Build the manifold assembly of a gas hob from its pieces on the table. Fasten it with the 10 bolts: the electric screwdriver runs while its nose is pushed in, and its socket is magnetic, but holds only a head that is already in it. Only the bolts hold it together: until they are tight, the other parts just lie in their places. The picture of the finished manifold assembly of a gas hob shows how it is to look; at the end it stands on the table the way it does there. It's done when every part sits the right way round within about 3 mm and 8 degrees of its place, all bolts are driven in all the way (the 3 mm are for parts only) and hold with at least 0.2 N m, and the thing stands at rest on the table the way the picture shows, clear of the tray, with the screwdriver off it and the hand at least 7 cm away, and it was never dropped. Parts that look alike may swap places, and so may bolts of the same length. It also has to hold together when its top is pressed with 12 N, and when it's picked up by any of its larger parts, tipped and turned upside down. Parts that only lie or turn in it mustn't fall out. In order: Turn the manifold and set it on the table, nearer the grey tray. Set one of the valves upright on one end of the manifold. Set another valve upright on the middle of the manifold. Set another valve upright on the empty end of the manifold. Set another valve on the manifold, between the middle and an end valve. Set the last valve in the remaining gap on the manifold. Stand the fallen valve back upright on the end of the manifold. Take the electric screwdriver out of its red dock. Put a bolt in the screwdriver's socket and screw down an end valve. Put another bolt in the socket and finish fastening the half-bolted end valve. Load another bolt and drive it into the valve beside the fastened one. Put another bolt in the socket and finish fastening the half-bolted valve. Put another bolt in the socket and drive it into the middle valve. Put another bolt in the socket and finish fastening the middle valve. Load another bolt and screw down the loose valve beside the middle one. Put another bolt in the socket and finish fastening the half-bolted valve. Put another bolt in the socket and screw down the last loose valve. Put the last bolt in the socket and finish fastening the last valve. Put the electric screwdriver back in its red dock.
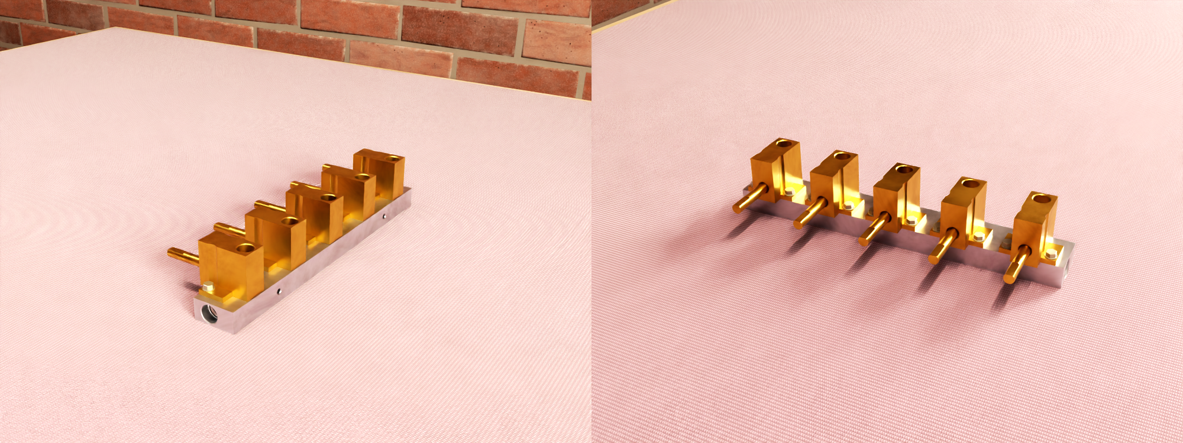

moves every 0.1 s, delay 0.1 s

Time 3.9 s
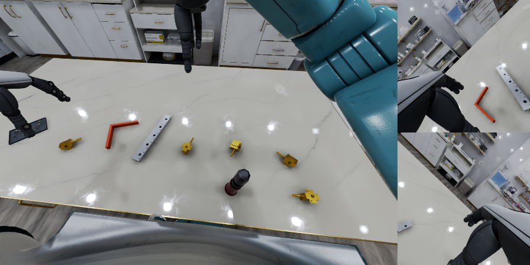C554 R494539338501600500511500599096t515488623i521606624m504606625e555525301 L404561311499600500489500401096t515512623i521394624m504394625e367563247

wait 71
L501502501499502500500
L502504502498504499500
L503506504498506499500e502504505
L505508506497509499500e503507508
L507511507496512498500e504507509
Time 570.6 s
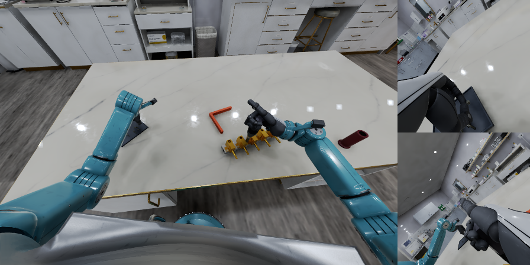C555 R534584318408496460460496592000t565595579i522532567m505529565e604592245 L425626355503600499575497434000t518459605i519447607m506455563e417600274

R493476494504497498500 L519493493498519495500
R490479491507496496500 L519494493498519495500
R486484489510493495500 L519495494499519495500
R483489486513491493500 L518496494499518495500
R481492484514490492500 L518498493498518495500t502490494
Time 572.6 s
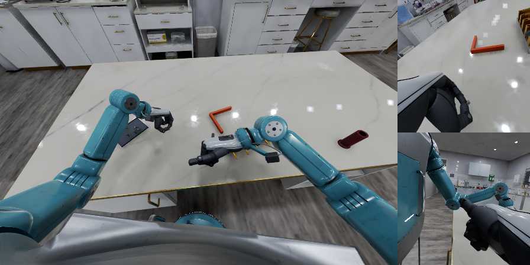C555 R499602284461577450408471528000t565596579i522532567m505529565e593593261 L466622340516594470447482417000t518459605i519447607m506455563e413597277

R481541481514491492500 L519503494499519495500
R484539485513492494500 L519503493499518496500
R488534492510494495500 L519503493499518496500
R492527499507496497500 L520503493498518496500
R495519505504498498500 L520503494498519495500
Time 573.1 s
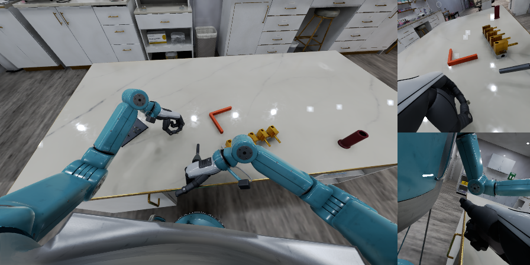C554 R491623277476589462403478510000t565596579i522532567m505529565e586597260 L476623336511592463421486440000t518459605i519447607m506455563e418596282

R498513507 L519504495499519495500
R499507506 L519506495499518495500
R500503503501500500500 L519508494499518496500
L520509494499518496500
L521509495499518495500
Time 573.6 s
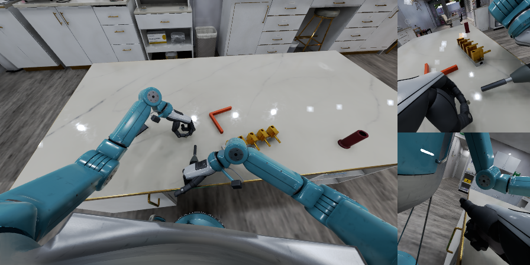C555 R490628280478590463403479508000t565596579i522532567m505529565e585598260 L486626333505591458405492471000t518459605i519447607m506455563e427593288

R500499501 L520510495499518496500e519489515
R500499501502500500500 L517511495499517496500
L513511496499513497500
L509510496499509498500
L505509498500505499500
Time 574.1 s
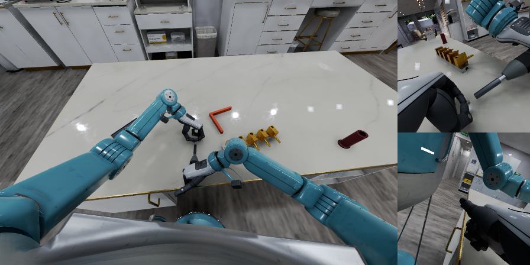C555 R490628280478591464403479508000t565596579i522532567m505529565e585598260 L495632330499589455400498500000t518459605i519447607m506455563e436589294

L502507499
L501505500i503512491
L500503499500500500500
hold
hold
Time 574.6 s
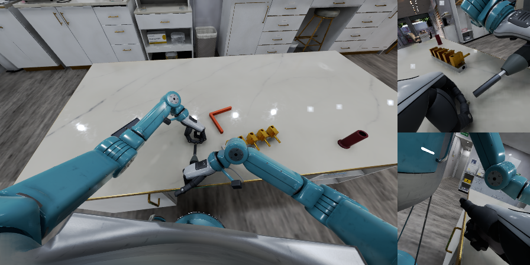C554 R490628280478591464403479508000t565596579i522532567m505529565e585598260 L496634330498589455400500503000t518460605i519447607m506455563e438589294

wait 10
Lt501491496
hold
R501501501
R501503501
R501504502501500500500
R501505503
R501505503502500500500
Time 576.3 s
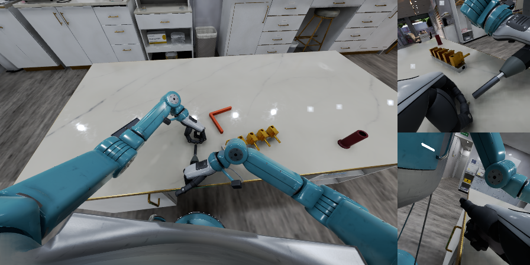C554 R491630281478591464403479508000t565596579i522532567m505529565e585598260 L496634330498589455400500503000t518460605i519447607m506455563e438589294

R500505503
R501505504502499500500 L500501500i503512490
R501504504 Li503511491
R501502505 Lt501494498i502509493
R501502505 Lt501497500i502507495m500500501
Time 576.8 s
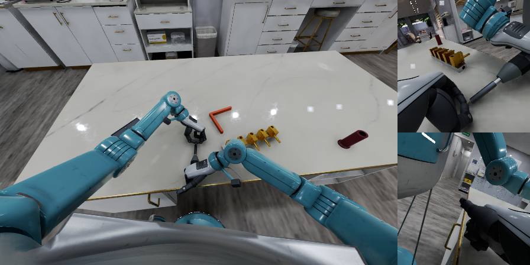C554 R491633283478591466403478507000t565596579i522532567m505529565e584598260 L496634330498589455400499503000t518460605i519447607m506455563e438589294

R501502506 Lt500500501i501503497m500500503
R501502506 Li499502498m500501504
R501502507 Lt500499500i498503497m500501504
R501502507 Li500504497
R501501507 Lt501497499i501505497
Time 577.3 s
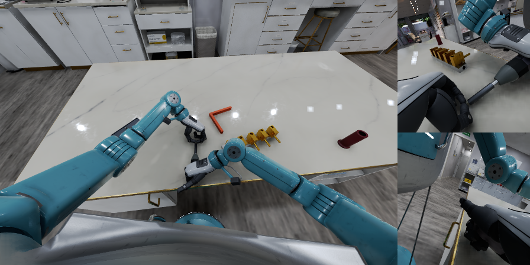C554 R491634284478592467403478506000t565596579i522532567m505529565e583598261 L496634330498589455400499503000t517460605i519446607m506457568e438588295

R501501506 Lt501499500i501503498
Lm500500501
Lm500500502
hold
hold
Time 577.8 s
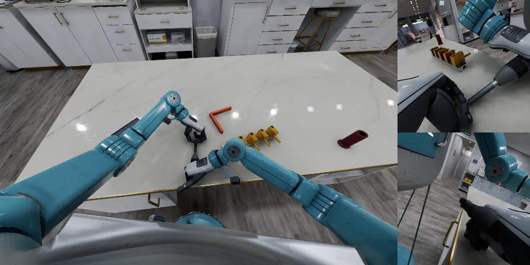C554 R491634285478592467403478506000t565595579i522532567m505529565e583598261 L496634331498589455400499502000t518460605i519446607m506457569e438588295

hold
hold
hold
hold
Li500504498
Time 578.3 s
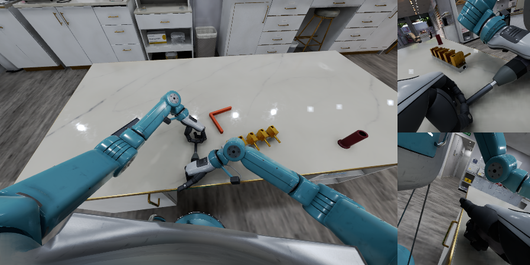C554 R491634285478592467403478506000t565595579i522532567m505529565e583598261 L496634331498589455400499502000t518460605i519446607m506457570e438588295

L500502497
Li501503498
R501500502 Li501500500
Lt500501500i500499500
L499502497t500502500i500498500
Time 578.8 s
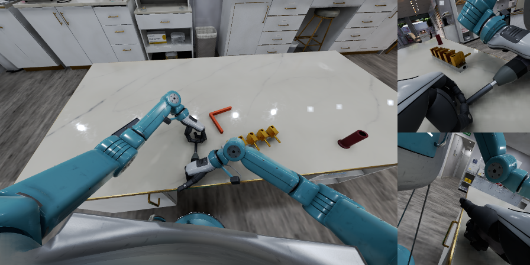C554 R491634285478592467403478506000t565595579i522532567m505529565e583598261 L496634331498589455400499502000t518460605i520445607m506457570e438588295

R500500502 Lt500503500i500498500
Lt500504501i500497500
Lt500508503i499493501m500500501
Lt500510503i498492501m500500503
Lt500511504i498492502m500500503
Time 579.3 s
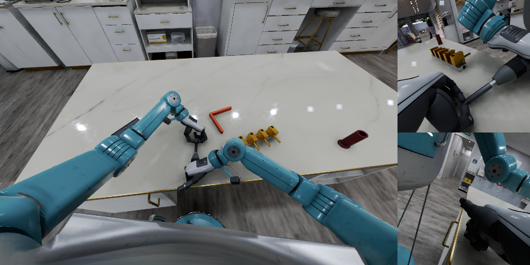C554 R491634286478592467403478506000t565595579i522532567m505529565e583598261 L496634330498589455400499503003t518466605i519439607m506457571e438588295

Lt499509502i498494501m500500503
Li499496502
L499503499t499502500i500499500
R501499499 Lt500492498i501507498m500500499
Lt501484493i503515493m500500497
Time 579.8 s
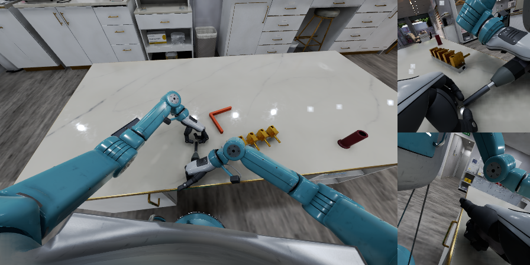C554 R492634285478592467403478506000t565595579i522532567m505529565e583598261 L496634330498589455400499503010t518471606i518436607m506457573e438589294

R500499499 Lt502477489i504520489
Lt499504503i499496503m500500502
R500498499 L500499499t499507504i498493504m500500502
R501498498 L500493499t499512505i498488506m500500502
R500495495 L500490499t499509503i498492503m500500501e494498502
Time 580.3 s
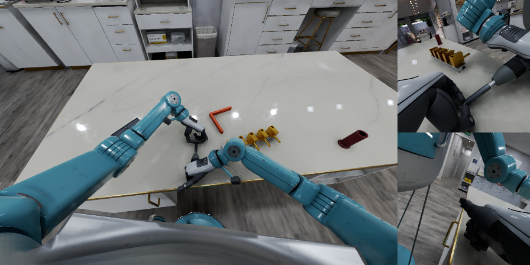C555 R491633285478592466403479506000t565596579i522532567m505529565e584598261 L496634330498589455400499503007t518468606i518437608m507457573e437589294

R499492492 L500486500t500503501i500498501e491494505
R499490490 L500485500t500499499i500502499
R500489490 L500487500t500497499
R500490491 L500492500i500502499
R500493494
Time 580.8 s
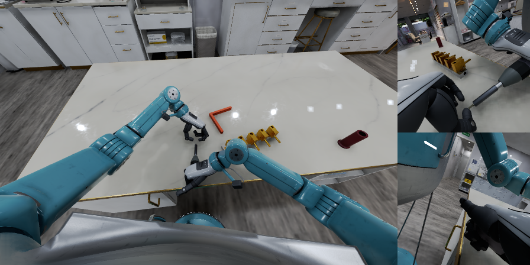C554 R491629280478591466403479507000t565596579i522532567m505529565e585598260 L496627330498589455400499503008t517470606i518436608m507457574e435587296

R500496496 L500499500
hold
hold
hold
hold
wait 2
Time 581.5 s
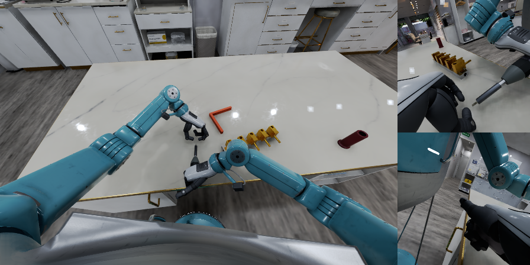C555 R491628279478591466403479507000t565596579i522532567m505529565e586598259 L496627330498589455400499503008t517469606i518436608m507457574e435587296

hold
hold
hold
hold
hold
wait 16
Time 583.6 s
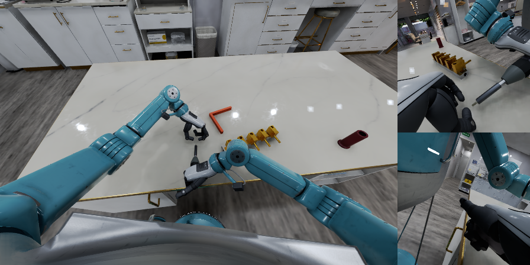C555 R491628279478591466403479507000t565596579i522532567m505529565e586598259 L496627330498589455400499503008t517469606i518436608m507457574e435587296

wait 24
R502495502500501500500 L498496501
R504490504498503501500 L496491501501499500500
R508482508496505503500 L490481502501498501500
R512475510494507505500 L486473503502497501500e482495503
R515469513491509506500 L484468503502496501500
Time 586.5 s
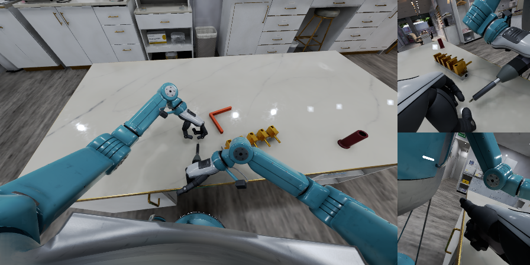C555 R493623281473589462404476513000t565596579i522532567m505529565e589597259 L493622330498590456400499501008t517469606i518436608m507457574e430586296

R518467514489510506500 L485469501502496501500
R520467515488511507500 L489477500
R521468515488511507500 L494486500500499500500
R521469516488511507500 L497494500500499500500
R520469516488511507500
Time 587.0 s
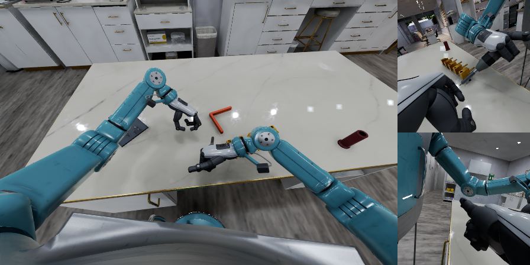C555 R503605288454575452412470537000t565596579i522532567m505529565e598593256 L487610331500591459400498496008t517469606i518436608m507457574e424584297

R520471515488511507500
R521473516488511507500
R521475517489512507500
R521477517489512507500
R521479516488511507500
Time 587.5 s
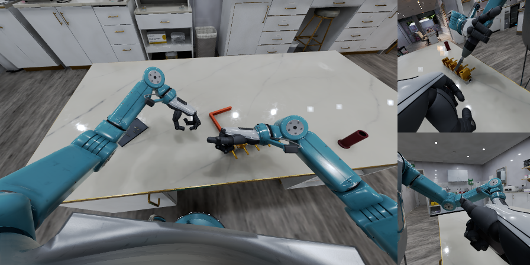C555 R513590296434556449427469561000t565596579i522532567m505529565e605590251 L487609331500591459400498495008t517469606i518436608m507457574e424584297

R522481515488511507500
R522482514488511507500
R521483514488511507500
R520486514489511506500
R519491514489511506500
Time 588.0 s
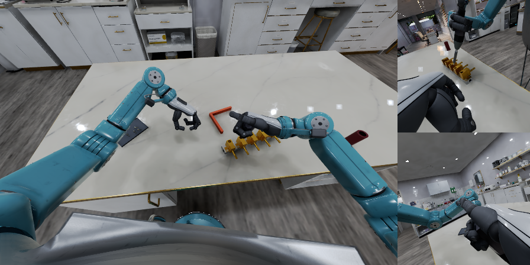C555 R523580304418534454445477580000t565596579i522532567m505529565e610587246 L487609331500591459400498495008t517469606i518436608m507457574e424584297

R517497512490509505500e508496490
R514502509492507504500
R509508507496505503500
R505513505498503501500
R502512503
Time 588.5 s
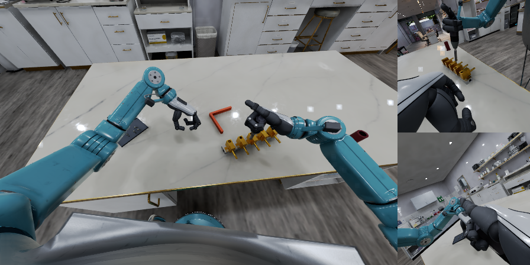C555 R530580310410521462458485590000t565596579i522532567m505529565e611588241 L487609331500591459400498495008t517469606i518436608m507457574e424584297

R501508502
hold
R500501500
hold
hold
hold
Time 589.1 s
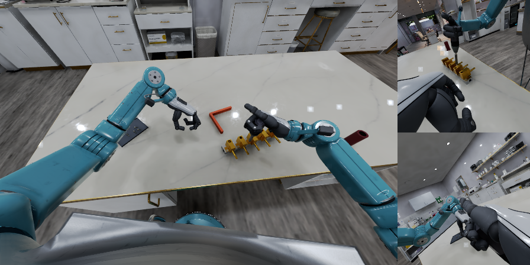C555 R531583311410521462459485590000t565596579i522532567m505529565e610588241 L487609331500591459400498495008t517469606i518436608m507457574e424584297

hold
hold
hold
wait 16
L498500500500501500500t500504500i500496500
R502501501 L493501501501504499500
